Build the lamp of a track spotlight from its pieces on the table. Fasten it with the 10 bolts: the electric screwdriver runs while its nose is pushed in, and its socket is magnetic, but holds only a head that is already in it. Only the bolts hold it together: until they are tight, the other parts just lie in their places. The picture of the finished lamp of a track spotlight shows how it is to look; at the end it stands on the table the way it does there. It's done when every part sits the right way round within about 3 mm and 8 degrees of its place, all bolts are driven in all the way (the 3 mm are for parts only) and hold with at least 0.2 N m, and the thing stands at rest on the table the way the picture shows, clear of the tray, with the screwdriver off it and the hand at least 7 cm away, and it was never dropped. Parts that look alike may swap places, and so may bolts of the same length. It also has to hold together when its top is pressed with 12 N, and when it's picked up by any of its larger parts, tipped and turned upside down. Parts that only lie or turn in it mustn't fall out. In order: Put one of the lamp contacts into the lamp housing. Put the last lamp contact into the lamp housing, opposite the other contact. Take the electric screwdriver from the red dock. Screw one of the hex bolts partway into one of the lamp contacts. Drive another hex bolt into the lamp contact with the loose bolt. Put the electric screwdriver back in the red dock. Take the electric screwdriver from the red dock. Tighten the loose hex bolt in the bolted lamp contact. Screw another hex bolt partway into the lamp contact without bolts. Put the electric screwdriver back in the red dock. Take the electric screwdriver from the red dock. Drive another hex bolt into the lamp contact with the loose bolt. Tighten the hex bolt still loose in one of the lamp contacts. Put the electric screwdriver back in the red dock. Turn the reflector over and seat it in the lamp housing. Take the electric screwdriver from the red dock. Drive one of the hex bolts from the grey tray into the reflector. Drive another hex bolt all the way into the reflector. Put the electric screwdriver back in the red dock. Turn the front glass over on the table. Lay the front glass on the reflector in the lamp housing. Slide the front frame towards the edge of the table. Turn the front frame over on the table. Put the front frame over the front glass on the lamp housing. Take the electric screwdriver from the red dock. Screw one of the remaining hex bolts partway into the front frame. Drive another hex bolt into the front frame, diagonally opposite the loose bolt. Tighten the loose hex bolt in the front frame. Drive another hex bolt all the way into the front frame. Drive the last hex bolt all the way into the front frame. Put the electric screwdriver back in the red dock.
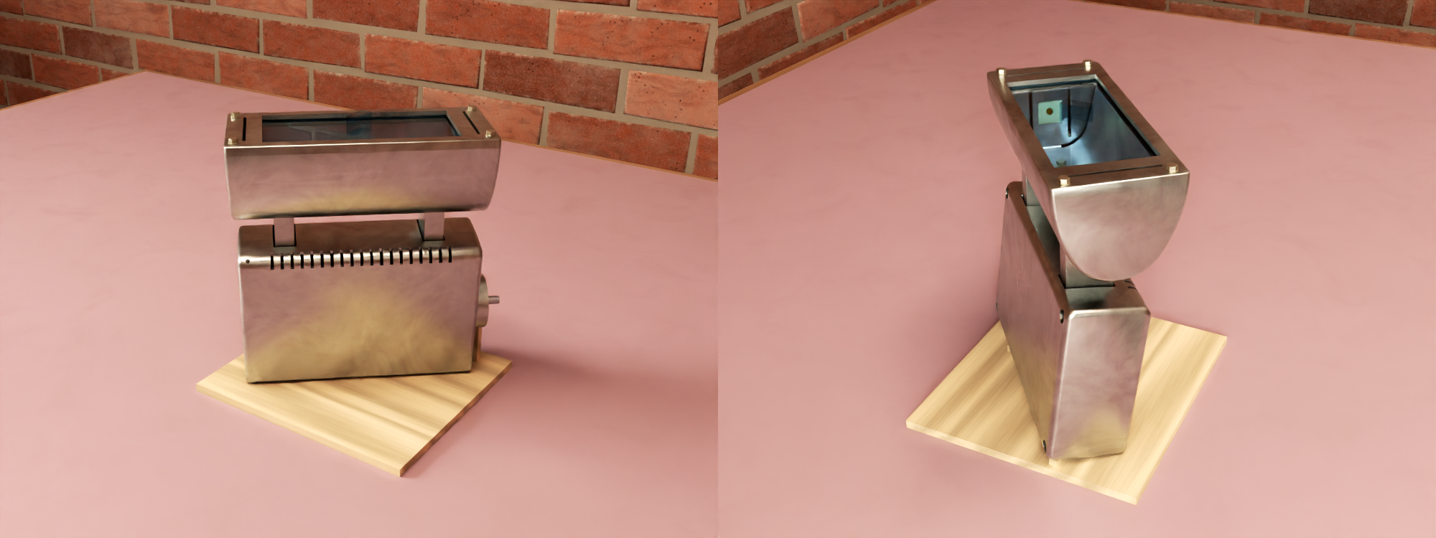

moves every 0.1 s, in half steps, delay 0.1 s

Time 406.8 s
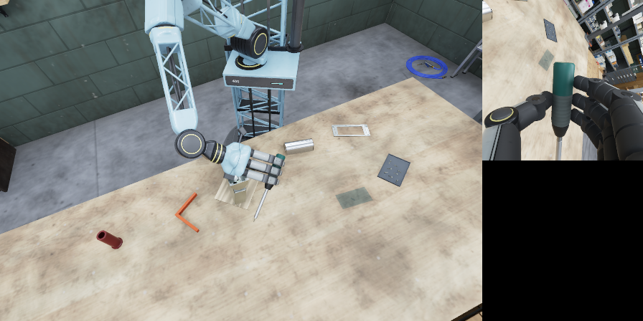C555 R505659353588547494532431435025t500475675i530523678m500523678r470522678e438558450

R437470512541516467500
R437472515544514468500
R437474515544512468500
R442472514544510468500
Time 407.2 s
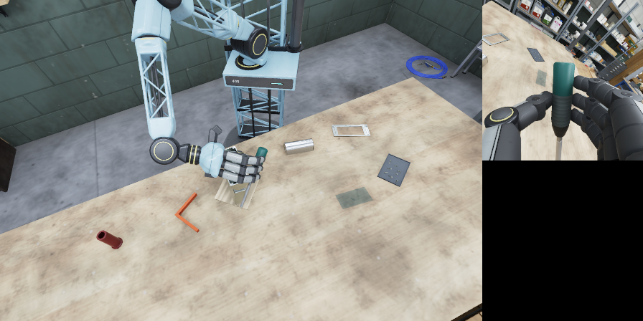C555 R492653356596527495509452413025t500475675i530523678m500523678r470522678e429564452

R441472516544508468500
R443474518542504466500
R447480517539502469500
R456486514533502474500
